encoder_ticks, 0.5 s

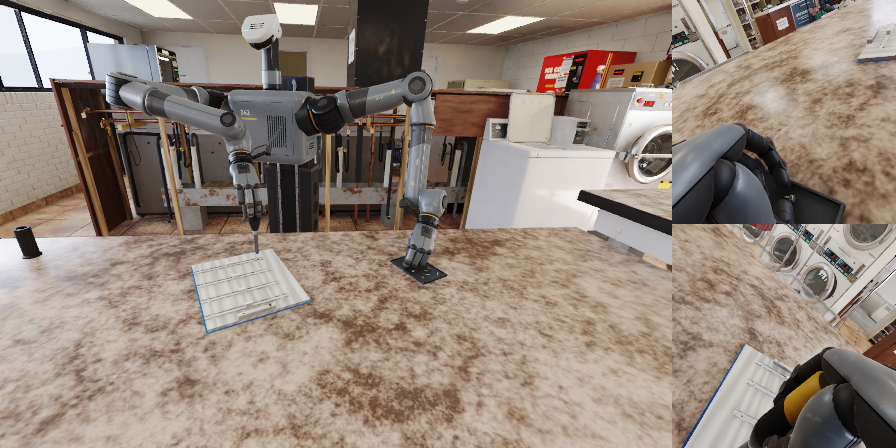R joints 92 44 -86 122 -126 60 -103, 391 85 933, 2 4 -100, 82 57 4, 27, tips 17 27 123, 26 70 124, 6 70 124, -14 42 56. L joints 52 115 -128 112 66 27 37, 288 533 768, 5 -29 -96, -99 -11 -2, 2, tips 17 -33 107, 25 -59 109, 6 -44 75, -13 -40 67. Torso joints 635. Base. Camera 1150 526 1245, -90 -23 -38, -26 97 2
3100,2553,1067,3442,613,2729,870,27,17,27,123,26,70,124,6,70,124,-14,42,56,2640,3361,593,3320,2798,2356,2471,2,17,-33,107,25,-59,109,6,-44,75,-13,-40,67,635,0,0,2048

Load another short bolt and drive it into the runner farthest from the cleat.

3101,2554,1068,3444,614,2730,871,11,21,61,109,26,54,120,5,53,117,-13,42,56,2627,3440,634,3359,2717,2317,2562,2,17,-33,107,25,-59,109,6,-44,74,-13,-41,67,635,0,0,2048
